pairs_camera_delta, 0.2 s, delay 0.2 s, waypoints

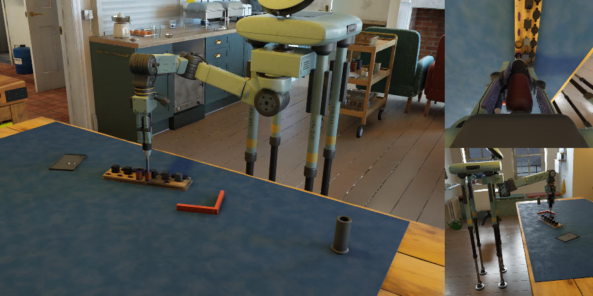R -259 -42 1495, -2 92 38, 23 -37 90, 30. Base. Camera 707, 2 -93 -37

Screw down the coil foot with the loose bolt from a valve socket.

position x=-1 y=+4 z=+1 rotation rx=+0.0 ry=+0.1 rz=-0.1 grip=-30 | base forward=+0 left=+0 turn_left=+0.0
